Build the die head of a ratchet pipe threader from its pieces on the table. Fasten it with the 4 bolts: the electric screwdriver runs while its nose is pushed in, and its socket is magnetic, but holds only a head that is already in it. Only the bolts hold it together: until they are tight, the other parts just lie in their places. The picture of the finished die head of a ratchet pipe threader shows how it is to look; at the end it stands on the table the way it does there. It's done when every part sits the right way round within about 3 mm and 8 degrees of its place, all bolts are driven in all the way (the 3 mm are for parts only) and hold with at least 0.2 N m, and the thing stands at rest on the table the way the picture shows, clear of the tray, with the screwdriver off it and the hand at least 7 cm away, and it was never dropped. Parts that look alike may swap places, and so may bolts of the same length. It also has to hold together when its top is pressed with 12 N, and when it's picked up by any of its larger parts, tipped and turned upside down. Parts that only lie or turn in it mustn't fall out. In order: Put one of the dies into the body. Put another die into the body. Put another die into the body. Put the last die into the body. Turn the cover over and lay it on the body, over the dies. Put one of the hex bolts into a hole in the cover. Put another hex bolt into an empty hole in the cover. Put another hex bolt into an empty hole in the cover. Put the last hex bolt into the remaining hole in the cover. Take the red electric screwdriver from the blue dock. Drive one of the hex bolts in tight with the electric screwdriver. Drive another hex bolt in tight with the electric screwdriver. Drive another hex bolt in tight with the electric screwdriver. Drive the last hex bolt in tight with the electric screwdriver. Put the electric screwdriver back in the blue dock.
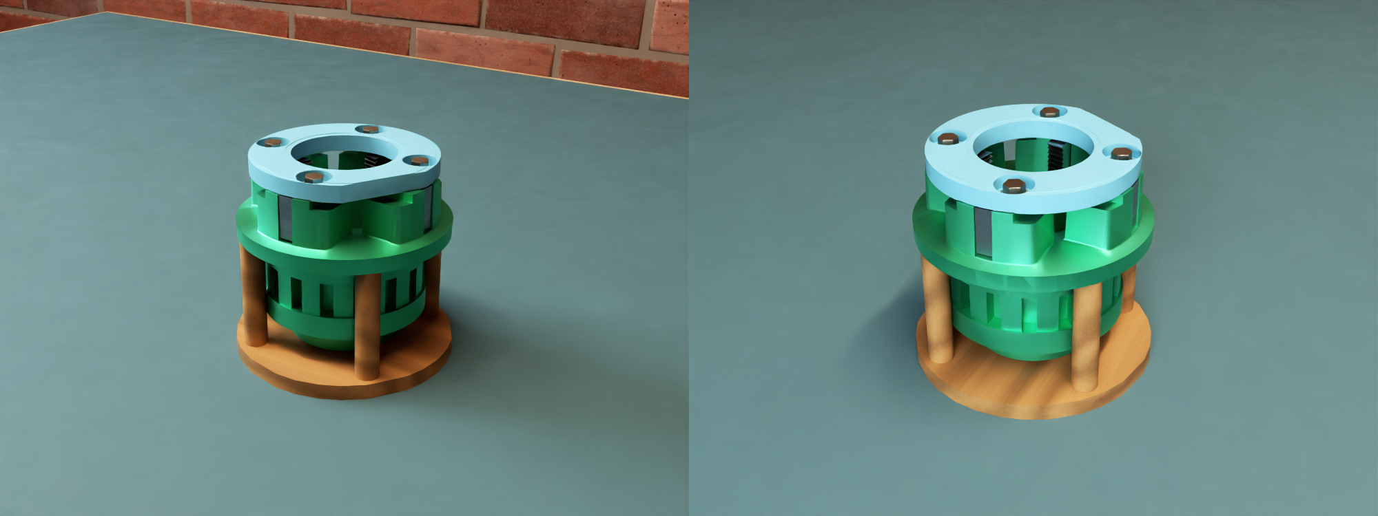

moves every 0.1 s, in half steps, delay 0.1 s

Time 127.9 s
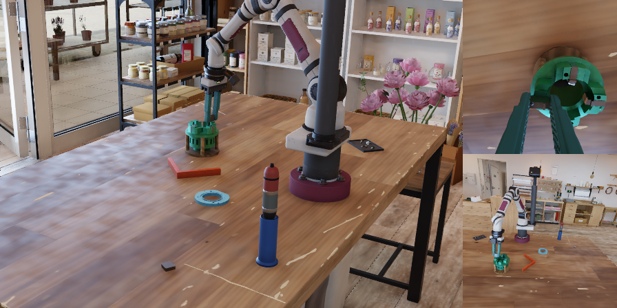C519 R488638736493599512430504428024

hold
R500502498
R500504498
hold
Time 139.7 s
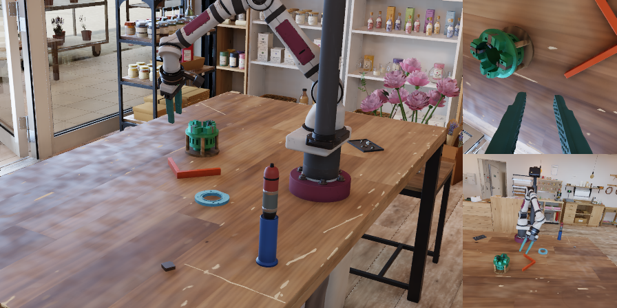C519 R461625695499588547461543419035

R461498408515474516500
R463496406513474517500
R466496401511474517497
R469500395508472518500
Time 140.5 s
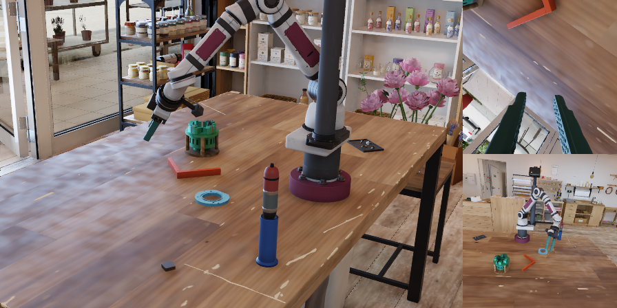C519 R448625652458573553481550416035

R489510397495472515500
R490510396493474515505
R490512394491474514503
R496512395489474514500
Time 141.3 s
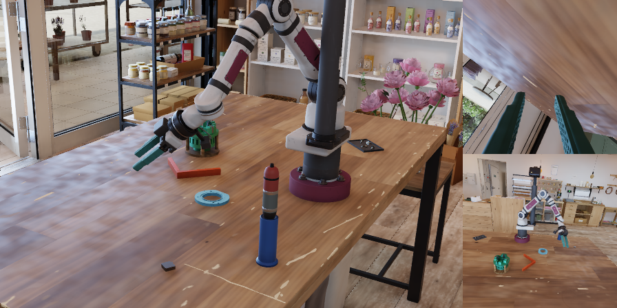C519 R447629607428565523505538408038

R525524393483474504500
R527524393481476502505
R529524392481476502500
R533524393482476500497
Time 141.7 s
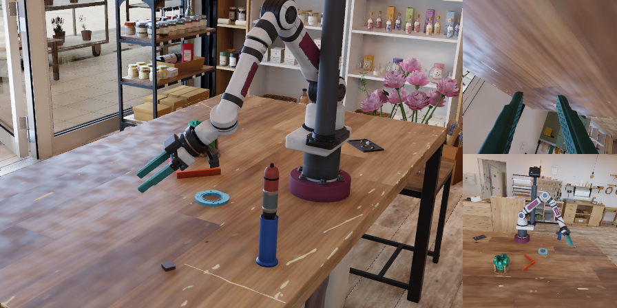C519 R452634583423564502520527406043

R536526397482478498500
R538528402482478496500
R539532404483478494500
R545532407481478494500
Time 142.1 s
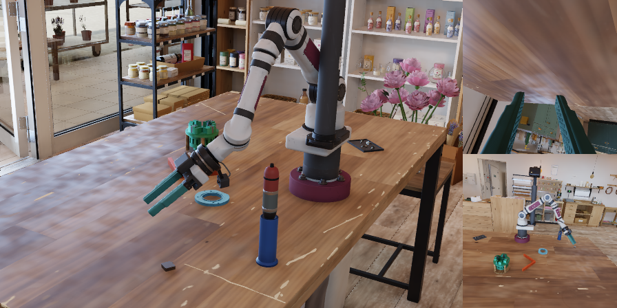C519 R461640561425564482535515408040

R545532416483480492500
R538534428487484493500
R530536445489486494500
R523534462491490494500
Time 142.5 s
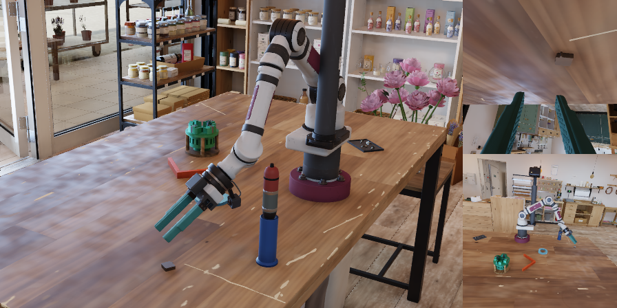C519 R470647544431564466547504412040

R513526478495494497500
R504518491
R500510498
hold
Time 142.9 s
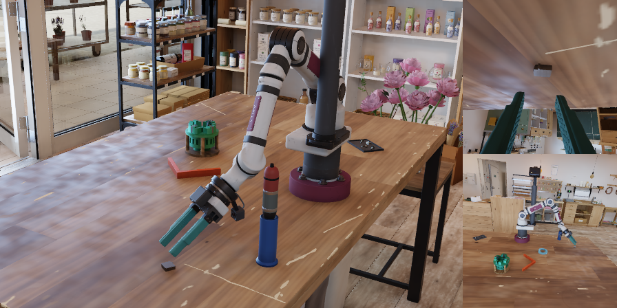C519 R472652540434564461550500414040

hold
hold
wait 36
R500504500
R500508500
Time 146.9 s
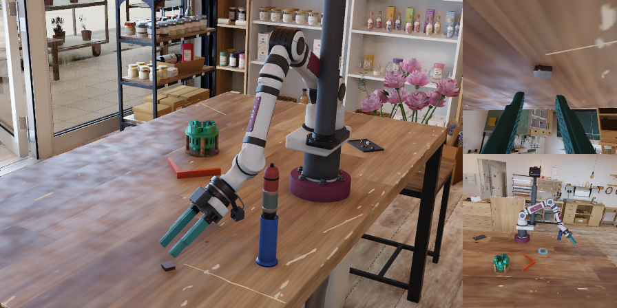C519 R472652540434564461550500414040

R500516500500498500494
R502526500
R502532500
R502530498
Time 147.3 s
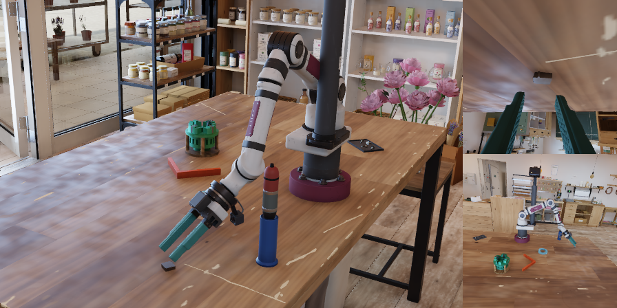C519 R472656540434564461551500414034

R502524500
R500516500
R500508500
hold
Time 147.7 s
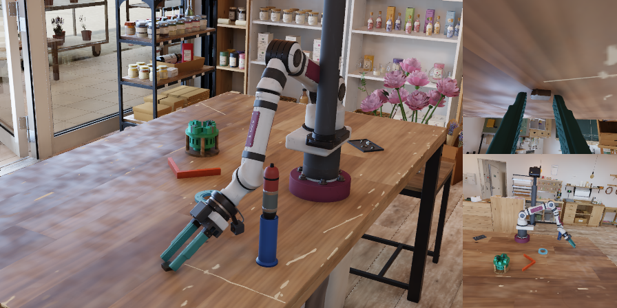C519 R473661540434564461551500414034

hold
R500500502500500500466
hold
R500500500
hold
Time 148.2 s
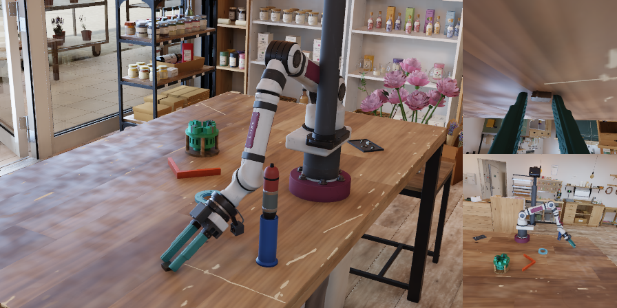C519 R473661540434564461551500414025

hold
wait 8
R500496500
R500490500
R500480500
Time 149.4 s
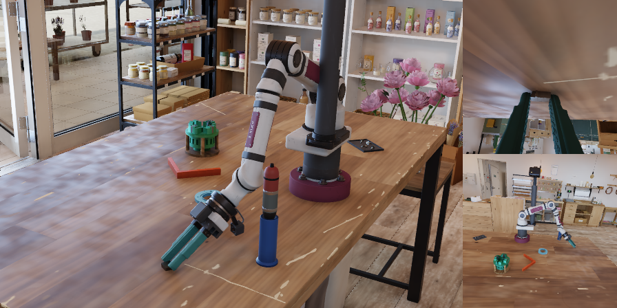C519 R473661540434564461551500414024

R498470500
R492462509502504500500
R486458519502508500500
R474460535502514500500
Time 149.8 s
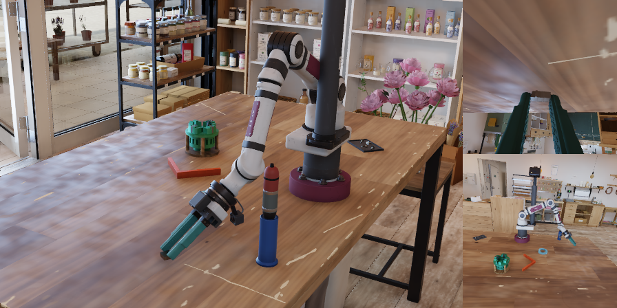C519 R472654541433564462550500413024

R462462553502522502500
R455468574503528503500
R450472589503534503500
R451476596505538503500
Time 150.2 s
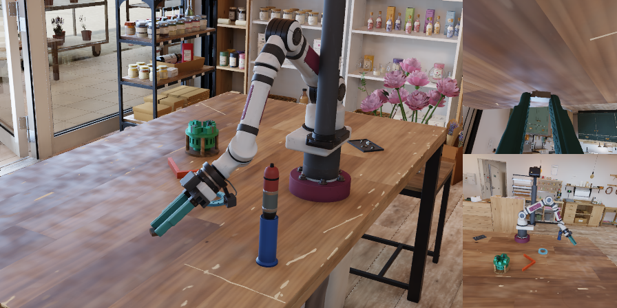C519 R464646554428564474535502406024

R454480601505540503500
R459482606506540501500
R460482608506540499500
R465482607506542499500
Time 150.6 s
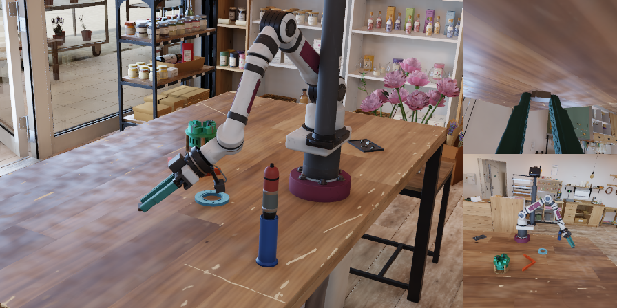C519 R454642576423564497508505400024

R467482605504544499500
R471480606503544497500
R472480609503544495500
R478482614501544494500
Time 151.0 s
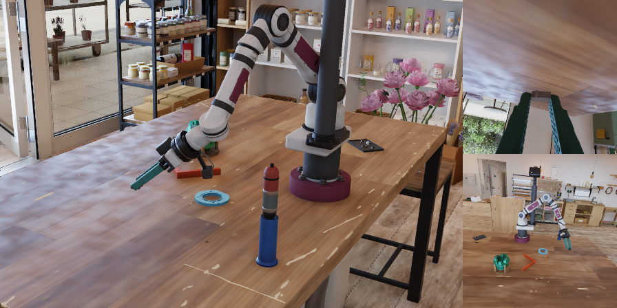C519 R447638598428566521478507403024

R483484617499546494500
R490486614498546491500
R494484611496546491500
R499484608494548490500
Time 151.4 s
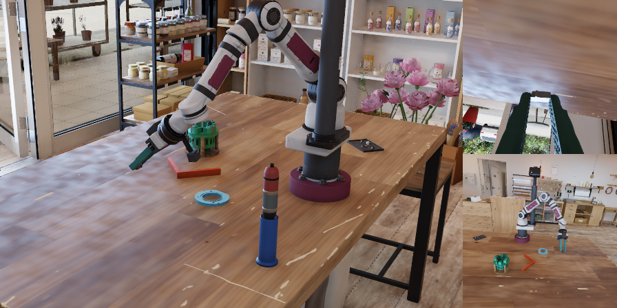C519 R444634622442571541449508415024

R503488607492548490500
R504492605490548490500
R502492603488548489500
R504492603484548490500
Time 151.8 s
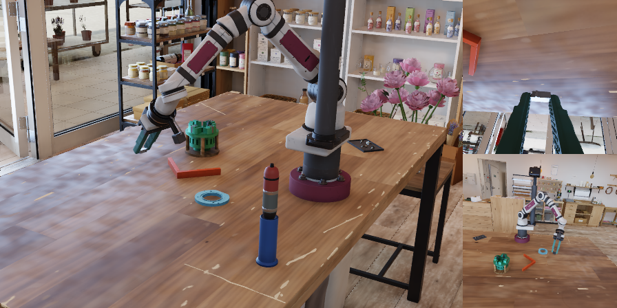C519 R445632644464578552423507436024

R510494604482548490500
R514494605479548491500
R518494604477548493500
R526494600475546495500
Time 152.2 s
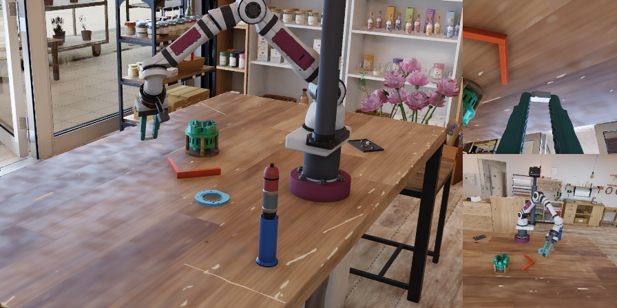C519 R447631667488588547406506466024

R533496595473546494500
R533496593470544496500
R530498590469544500500
R532498589469542501500
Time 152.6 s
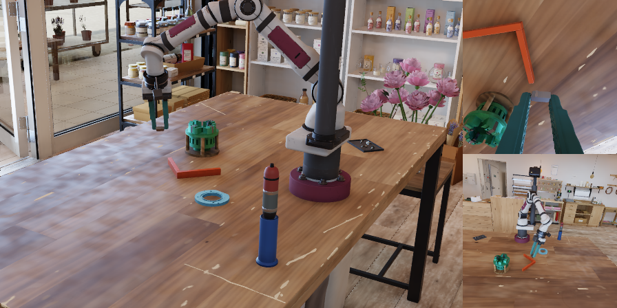C519 R453630687504596527400505497024

R534496589466542505500
R534494589466542507500
R534494587465540511500
R537496586464538515500
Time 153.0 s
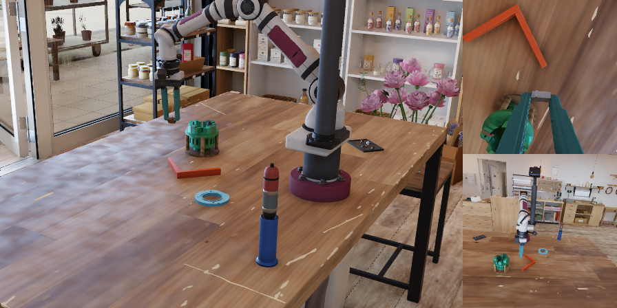C519 R460629706504600500404504527024

R537500584464538517500
R538500580465536519500
R539500576469536522500
R537502567473532523500
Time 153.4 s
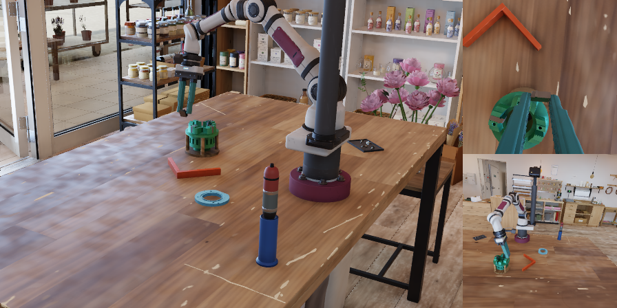C519 R468628723487596474414503552024

R531506558477526522500
R523512544484518515500
R516518532492512510500
R509518516497506505500
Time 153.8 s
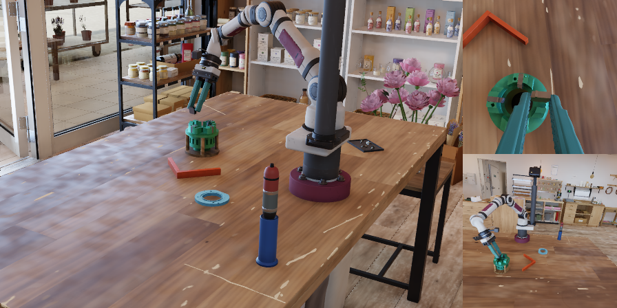C519 R474630734469588463424501565024

R505516505
hold
R500504500
hold
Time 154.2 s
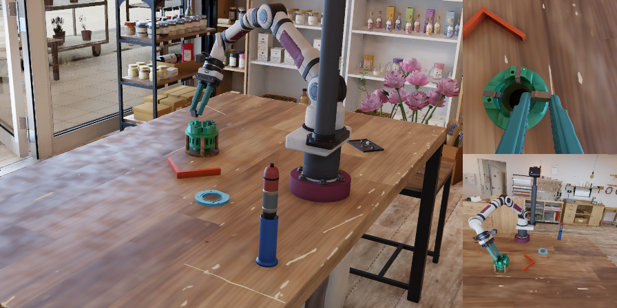C519 R475633736467587463426500567024

hold
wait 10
R500500500500502500500
R500504500
R500510502500504500500
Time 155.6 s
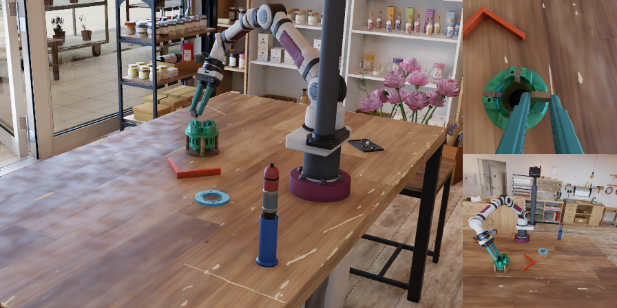C519 R475633736467587463426500567024

R500512502
R500510500
R502506500
R502506500
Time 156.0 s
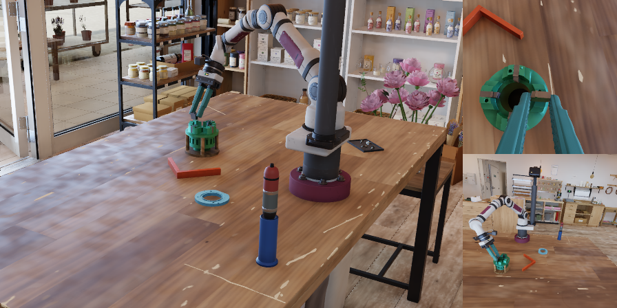C519 R475635736466587464427500568024

R500506500
R498504500
R496502499
R497500497
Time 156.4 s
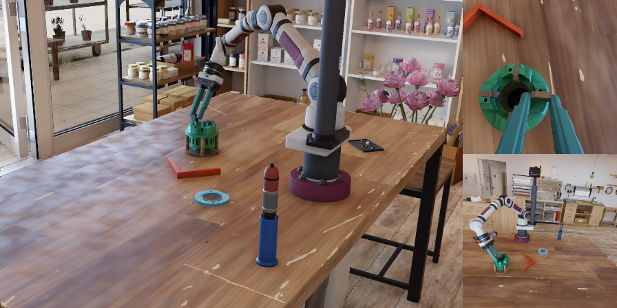C519 R475636736466587464427500568024

hold
R498500498
hold
R498502498
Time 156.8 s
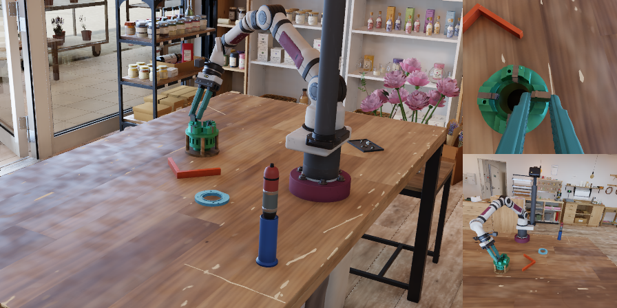C519 R475636736466587464427500569024

hold
R500504500
hold
R500504502
hold
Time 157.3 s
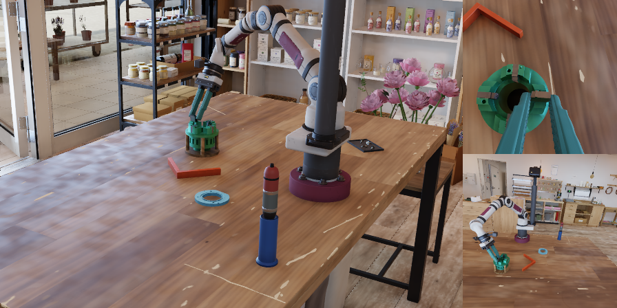C519 R475637736466587464427500568024

hold
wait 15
R500500500498500500500
R502502500495500503500
R502502500490500508500
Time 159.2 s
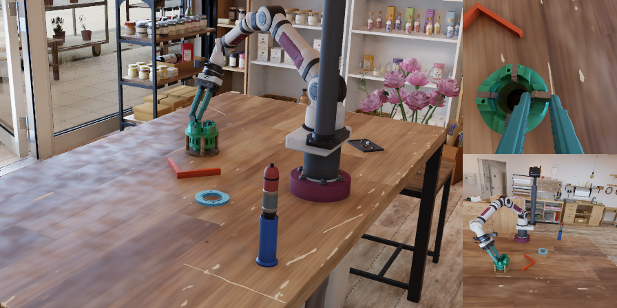C519 R474637736466587463427500568024

R502504500487500512500
R502504500487500512500
R502506500490500508500
R502506500492500507500
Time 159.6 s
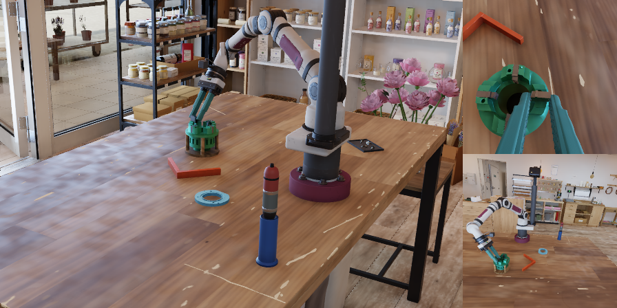C519 R475638736460581456427500568024

R502508500497498505500
R500508500
R500510500
R500510500500500500500
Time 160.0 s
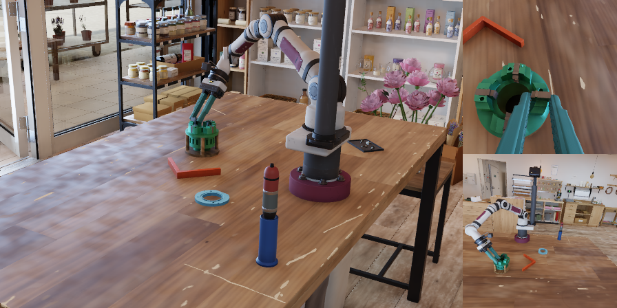C519 R475639736457577453426500567024

R502510500
R502510500
hold
hold
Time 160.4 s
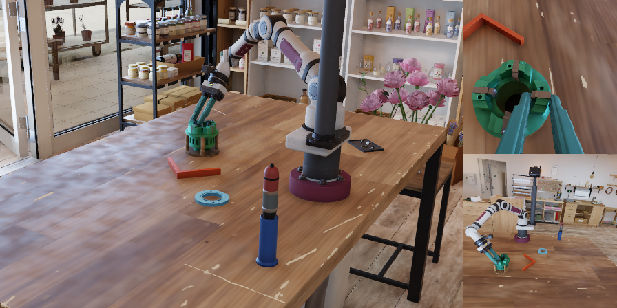C519 R475642736457577453426500567024

R500500502
hold
hold
hold
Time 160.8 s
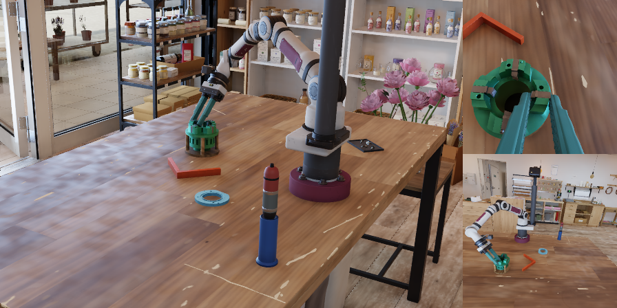C519 R475642736457577453426500567024

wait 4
R502500500500500500514
R502500500500500500504
hold
hold
hold
R500498498
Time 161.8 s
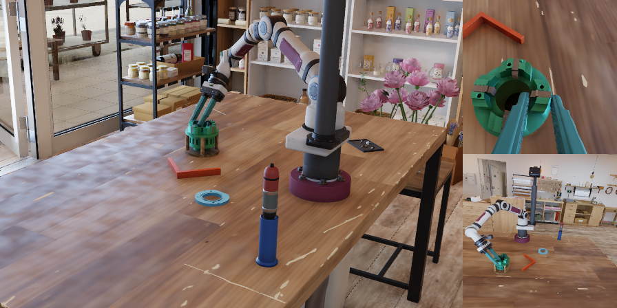C519 R475642736457577453426500567028

R503498497
R505498497
R505500497
hold
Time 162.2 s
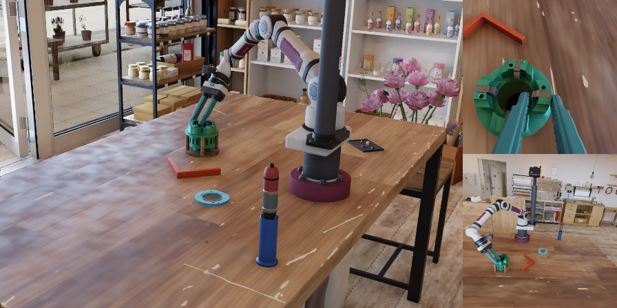C519 R476642736457577453426500567028

R500500498498500500503
R498500500
R497498503
hold
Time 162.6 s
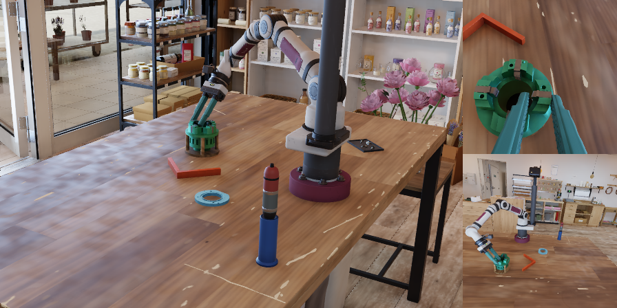C519 R476641736457577453426500568028

hold
hold
hold
hold
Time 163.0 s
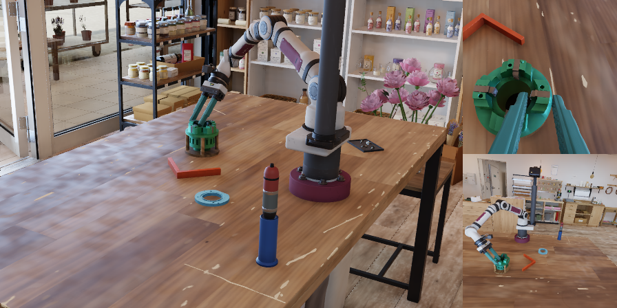C519 R476641736457577453426500568032

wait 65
R500496500
R500492500
R500482500
R498472500500498500500
R497464493502494498500
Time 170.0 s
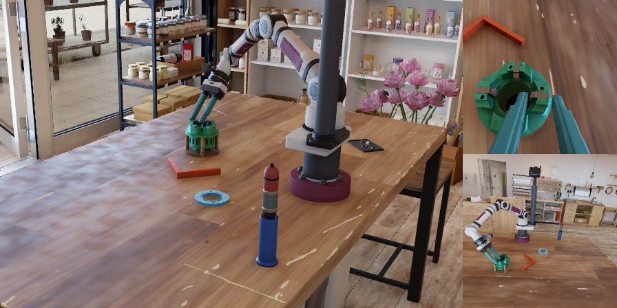C519 R476639736457577453426500568032

R500462482502488498500
R500468463504476499500
R497476446509466498500
R499486430511454496500
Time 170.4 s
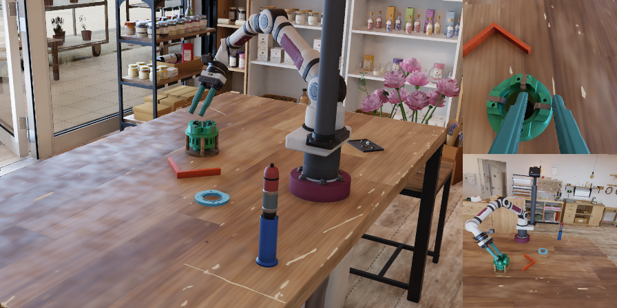C519 R475632732462578451420499560032

R501496418511444496500
R504502413509438496500
R507506411509436498504
R509506412507436497500
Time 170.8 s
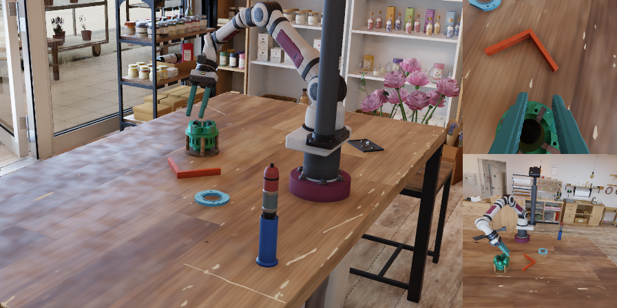C519 R475630716483584448404497526032

R508506416507434495500
R508506418505434495500
R509506420503436497500
R513508423501436496500
